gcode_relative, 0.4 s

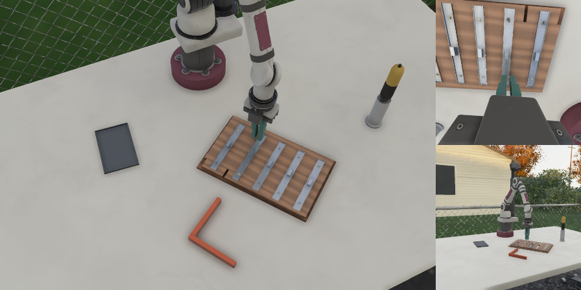R 330 34 51, -1 0 -100, -83 -56 1, 7. Camera 942 -367 1071, -51 23 -83, 42 91 0

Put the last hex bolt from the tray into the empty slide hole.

G91 G1 X0.7 Y4.3 Z-6.9 A-0.2 B-0.3 C1.4 S7.5
